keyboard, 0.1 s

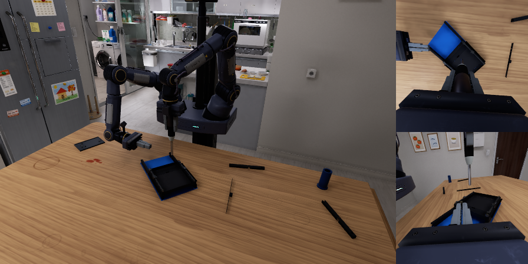R -236 607 1011, 92 9 -37, -37 0 -93, 3. L -107 454 919, 0 100 1, 93 0 -38, 32. Base. Camera 723, 1 46 89, 100 -3 0

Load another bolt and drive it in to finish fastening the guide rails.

R> z3 L> a16 r5 w12 x32
